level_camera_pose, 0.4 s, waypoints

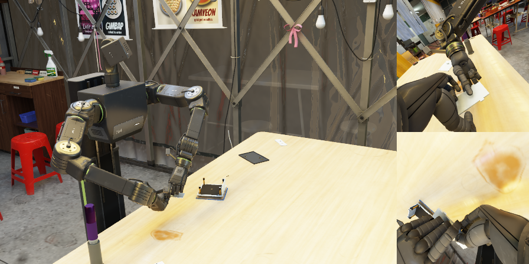R -161 736 1479, 28 -2 96, 7 100 0, 0, tips 13 32 105, 20 45 106, 6 43 106, -9 35 50, -18 34 46. L -141 739 1485, -25 97 7, 22 -1 98, 29, tips 13 -10 91, 13 -68 91, 5 -37 62, -8 -34 55, -18 -33 50. Base. Camera 837, -1 31 95, 100 5 0
R460684620528498596507600500000t500500500i500500500m500500500r500500500l500500500 L465685621475597507522499598029t500500500i500500500m500500500r500500500l500500500 B500500500

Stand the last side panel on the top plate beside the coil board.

R459684616528498596506600500000t501507498i499497499m500496498 L465674621475597507523499597029m500500499
